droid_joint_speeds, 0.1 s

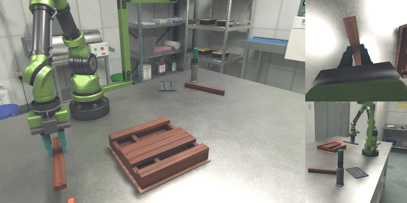R joints 51 20 15 121 -20 46 -28, 276 -214 58, 0 0 -100, 26 97 0, 26. Camera 846 -312 432, -72 56 -41, 62 78 -2

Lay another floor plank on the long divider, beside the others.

[-0.20, -0.20, 0.42, 0.01, -0.12, 0.26, -0.87, 1.00]
